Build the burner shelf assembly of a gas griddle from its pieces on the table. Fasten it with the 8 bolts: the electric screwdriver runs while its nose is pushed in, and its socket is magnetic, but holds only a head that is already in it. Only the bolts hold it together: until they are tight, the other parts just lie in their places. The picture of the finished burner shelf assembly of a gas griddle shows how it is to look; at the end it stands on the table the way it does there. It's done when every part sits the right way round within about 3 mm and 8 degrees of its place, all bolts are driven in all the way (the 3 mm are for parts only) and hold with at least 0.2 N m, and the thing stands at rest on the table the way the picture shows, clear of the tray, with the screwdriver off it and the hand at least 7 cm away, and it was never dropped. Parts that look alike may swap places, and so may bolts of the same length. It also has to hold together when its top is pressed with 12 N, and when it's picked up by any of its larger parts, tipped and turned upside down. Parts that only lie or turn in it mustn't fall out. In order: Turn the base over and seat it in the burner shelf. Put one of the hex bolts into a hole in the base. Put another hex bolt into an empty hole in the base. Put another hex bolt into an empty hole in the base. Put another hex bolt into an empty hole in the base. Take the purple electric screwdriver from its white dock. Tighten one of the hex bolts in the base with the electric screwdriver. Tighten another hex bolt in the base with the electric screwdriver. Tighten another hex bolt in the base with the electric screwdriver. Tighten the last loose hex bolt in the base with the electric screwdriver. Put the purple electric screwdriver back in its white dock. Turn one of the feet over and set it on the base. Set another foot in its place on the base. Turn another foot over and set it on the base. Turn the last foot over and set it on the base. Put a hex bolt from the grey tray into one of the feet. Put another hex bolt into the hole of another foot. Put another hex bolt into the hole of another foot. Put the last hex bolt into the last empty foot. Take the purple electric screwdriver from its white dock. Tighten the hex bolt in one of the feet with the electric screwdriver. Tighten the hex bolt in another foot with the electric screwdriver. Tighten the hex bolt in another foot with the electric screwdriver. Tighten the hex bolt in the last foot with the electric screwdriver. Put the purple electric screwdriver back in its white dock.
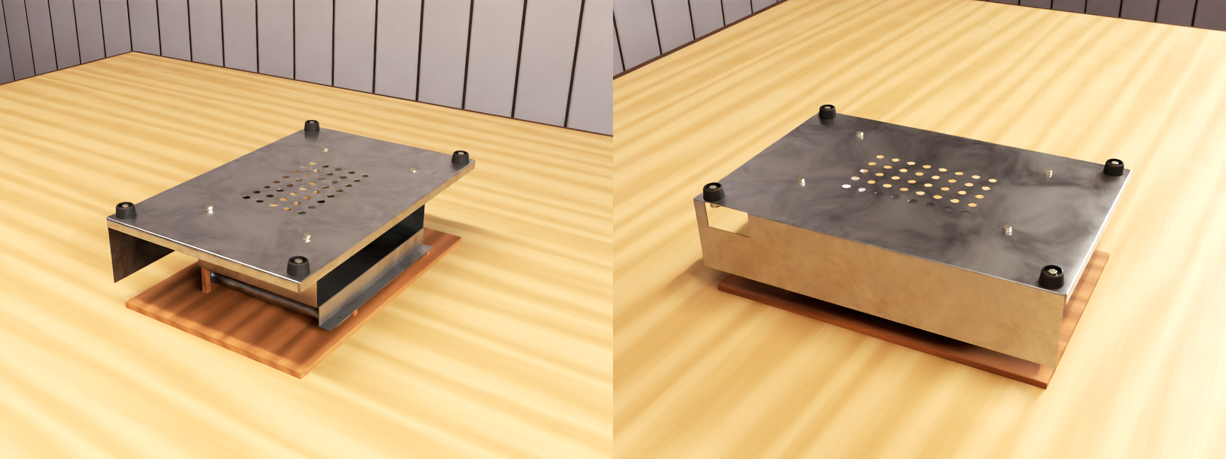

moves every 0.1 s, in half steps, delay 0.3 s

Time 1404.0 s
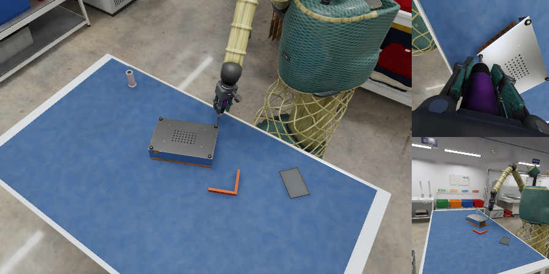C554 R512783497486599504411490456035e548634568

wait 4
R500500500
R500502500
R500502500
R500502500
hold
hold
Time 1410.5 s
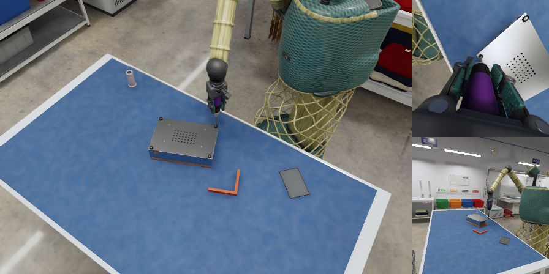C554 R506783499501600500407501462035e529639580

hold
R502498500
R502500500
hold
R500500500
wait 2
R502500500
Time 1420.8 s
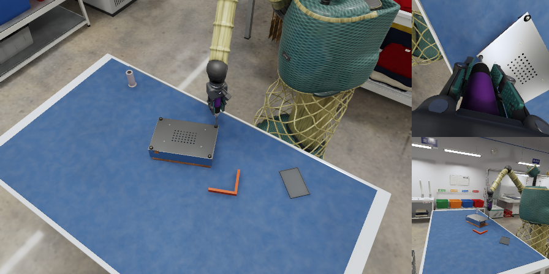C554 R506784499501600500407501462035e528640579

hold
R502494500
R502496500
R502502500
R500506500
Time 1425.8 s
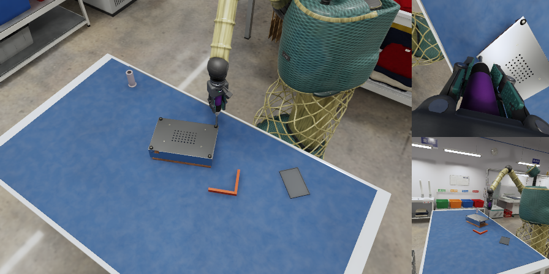C554 R507780497501600500407501462035e530638580

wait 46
R496490504500502500500
R489482511502504500500
R474482524502510498500
R456490537504516498500
R439496550506520498500
R430496558506522498500
R426496563506524498500
R422496565504524500500
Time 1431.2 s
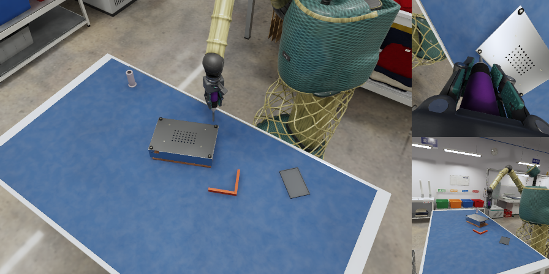C554 R502778501502600501405502467035e528637584

R422496565504524500500
R424496565504524500500
R426496563504524500500
R426496563504524502500
R426496563504522502500
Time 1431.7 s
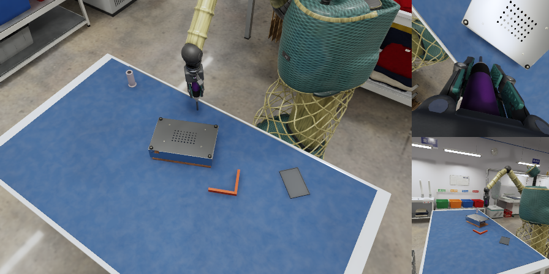C554 R480778519504600505400505491035e522638593

R424494561502522502500
R424496563502522502500
R422496563502522502500
R424494563500522502500
R424494563500522502500
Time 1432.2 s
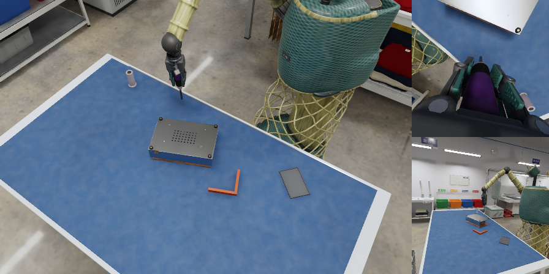C554 R459777537505600506401504514035e515641602

R424494565500522502500
R424498563500522502500
R422498563500522504500
R422496563500522504500
R424496563500520504500e472526532
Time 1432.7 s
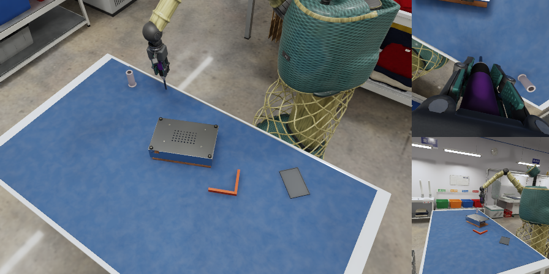C554 R437777554506600505406503534035e508645610

R426498563500520504500
R424496561498520504500
R426496561498520504500
R426496561500522504500
R424494563500522506500
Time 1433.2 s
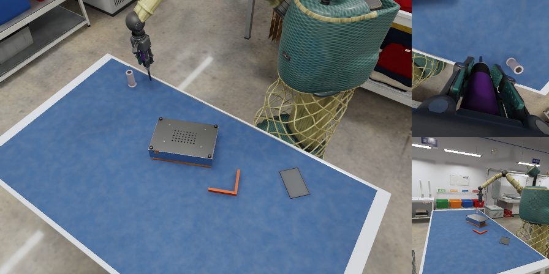C554 R417777570504600504414502551035e500652619

R424494563498520506500
R426494561496520504500
R443516548498518504500
R466548528498512504500
R487568509
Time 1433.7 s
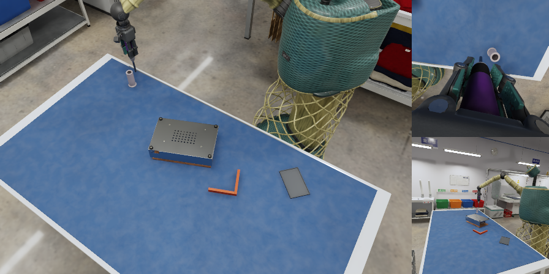C554 R394776589501600501427500569035e493661625

R498568502
R502560498
R504556496
R504546496
R502534498
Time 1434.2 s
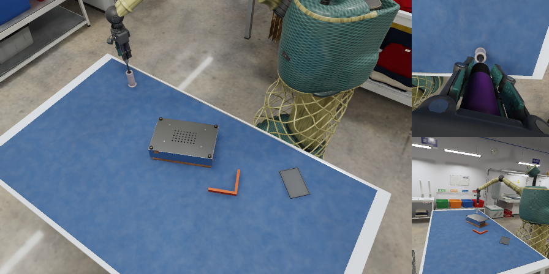C554 R384789597500600499434501575035e485672627

R502518500
R502506500
hold
hold
hold
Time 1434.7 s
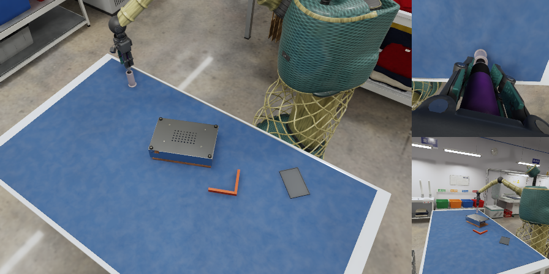C554 R385802597500600499434501575035e482678626

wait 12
R502498498
R502502496
R502504496
R500506498
R502506498
R502506498
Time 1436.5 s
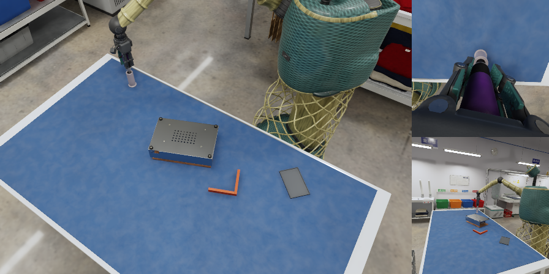C554 R385802596500600499434501575035e482679626

R502506498
R502506498
R502506500
R500508500
R500508500
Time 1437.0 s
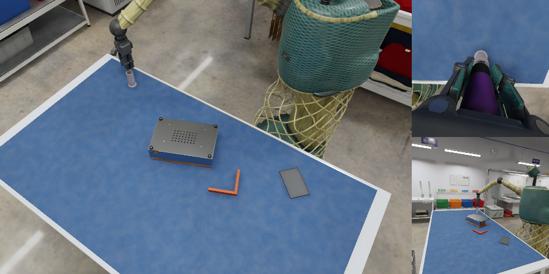C554 R385805596500600499434501575035e481680625

R502506498
R502504498
R502496498
hold
hold
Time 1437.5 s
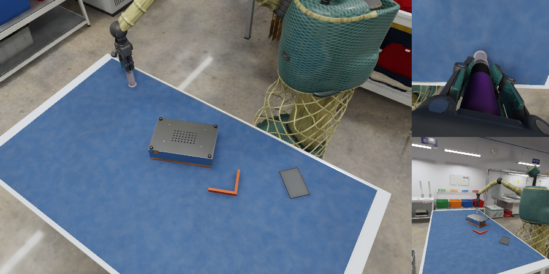C554 R384808596499600499434500575035e480682625

hold
hold
hold
R502498496500500500521
hold
hold
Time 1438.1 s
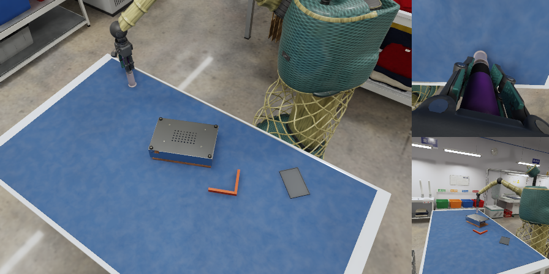C554 R384808596499600499434500575035e480682625

hold
hold
hold
hold
hold
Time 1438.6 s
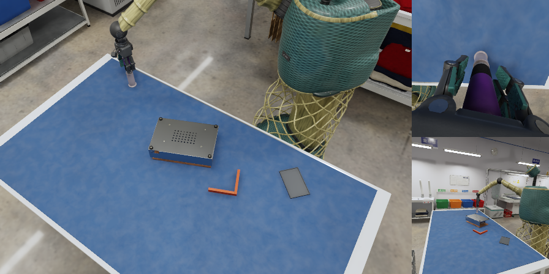C554 R385808596499600499434500575056e480682625

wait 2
R502492500
R502474500
R500452498
R500436498
R502428498
R502428500
R500436500
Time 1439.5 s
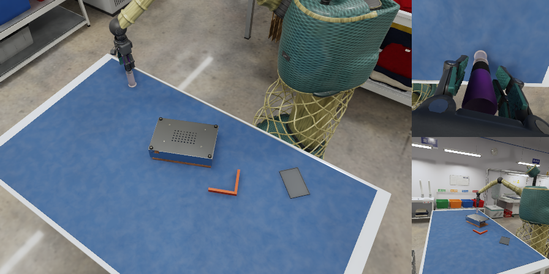C554 R385802596499600499434500575056e482679625

R500454498
R500472498
R500488500
hold
hold
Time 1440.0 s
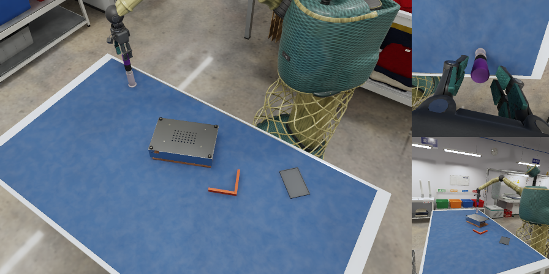C554 R385786596499600499434500575056e487670627

hold
R502498498
hold
hold
hold
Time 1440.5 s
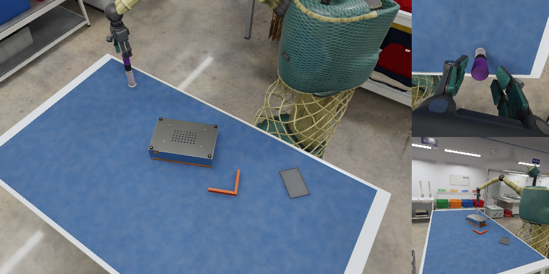C554 R384784596499600499434500575056e487669627

hold
hold
hold
hold
hold
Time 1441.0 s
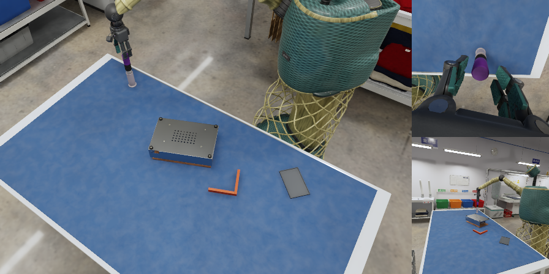C554 R385784596499600499434500575056e487669627

done
